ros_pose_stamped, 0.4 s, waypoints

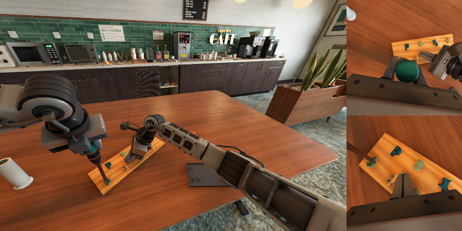R 501 108 23, 1 60 -80, 100 0 1, 2. L 427 177 171, 39 14 -91, 34 -94 0, 32. Base. Head -10 31. Camera 127 -17 436, 85 -15 -51, -18 -98 0
right_pose: {position: {x: 0.5005, y: 0.1082, z: 0.0229}, orientation: {x: -0.672, y: -0.671, z: -0.226, w: 0.218}}
right_gripper: {position: 0.0021}
left_pose: {position: {x: 0.4267, y: 0.1772, z: 0.1706}, orientation: {x: -0.962, y: -0.171, z: -0.209, w: 0.038}}
left_gripper: {position: 0.0323}
base: {forward: 0.0000, left: 0.0000, turn_left: 0.000}
head: {pan: -0.181, tilt: 0.533}

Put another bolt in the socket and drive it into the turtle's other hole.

right_pose: {position: {x: 0.5008, y: 0.1046, z: 0.0119}, orientation: {x: -0.676, y: -0.672, z: -0.216, w: 0.213}}
right_gripper: {position: 0.0040}
left_pose: {position: {x: 0.4279, y: 0.1781, z: 0.1625}, orientation: {x: -0.963, y: -0.170, z: -0.206, w: 0.036}}
left_gripper: {position: 0.0225}
base: {forward: 0.0001, left: 0.0001, turn_left: 0.000}
